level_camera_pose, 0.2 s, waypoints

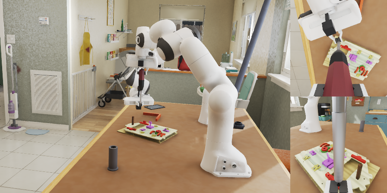R -12 461 1835, 18 9 -98, -98 0 -18, 2. L -11 246 1823, 0 100 2, 99 0 -17, 34. Camera 590, 1 22 98, 100 -4 0
R497615709518509402402500482002 L497562706500600502599500483034

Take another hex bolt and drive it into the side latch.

R497615709518510402402500482000 L497562706500600502599500483000
